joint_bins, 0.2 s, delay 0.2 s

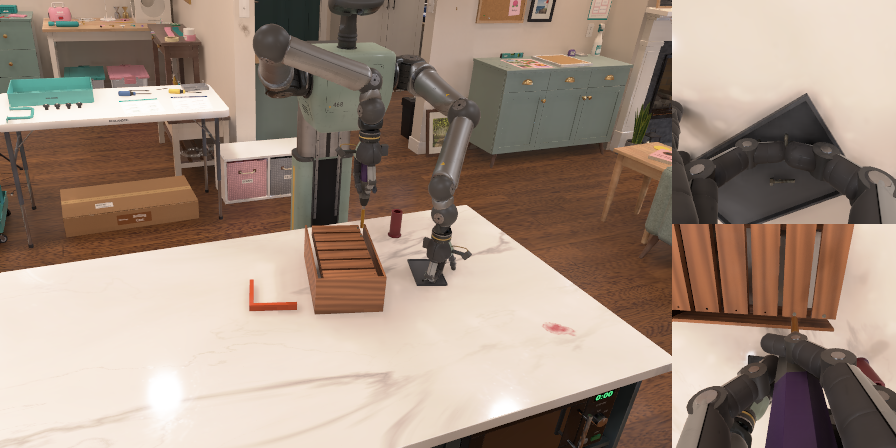R joints 123 24 -116 117 -67 18 7, 466 -95 1037, 5 0 -100, -99 12 -5, 23, tips 0 -11 144, 23 -8 141, 0 30 146, -23 -8 141. L joints 85 5 -126 59 -59 14 -86, 594 106 763, -5 6 -100, 57 -82 -7, 0, tips 0 9 128, 23 -87 141, 0 -5 130, -23 -88 140. Torso joints 757. Base. Camera 1864 -816 1729, -81 36 -46, 38 92 5

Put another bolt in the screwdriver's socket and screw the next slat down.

128 127 129 128 128 129 129 17 128 128 128 128 128 128 128 128 128 128 128 128 128 128 128 129 128 128 128 1 128 130 129 128 128 127 128 125 130 128 126 127 128 128 128 128
